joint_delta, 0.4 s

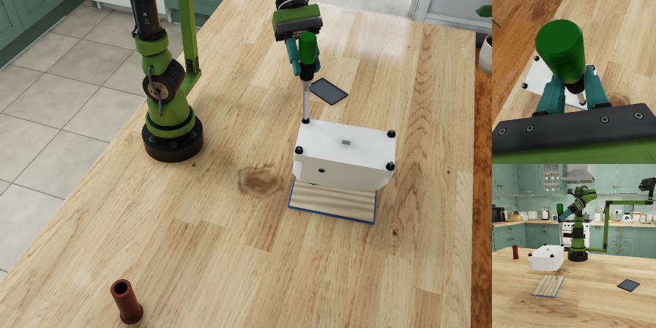R joints -6 -9 19 112 -79 88 -104, 357 -17 353, 45 -68 -58, -86 -50 -9, 30. Camera 497 -789 904, -22 63 -74, 94 34 0

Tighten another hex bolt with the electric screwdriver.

R499502501509500494512470
